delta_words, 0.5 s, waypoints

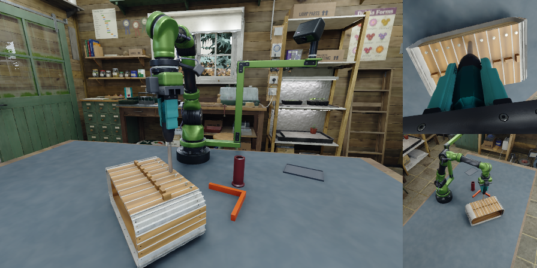R -85 98 474, 2 100 1, 55 0 -84, 31. Camera 366, 0 26 97, 100 0 0

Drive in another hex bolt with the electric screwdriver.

R down 7 ccw 1 close 30
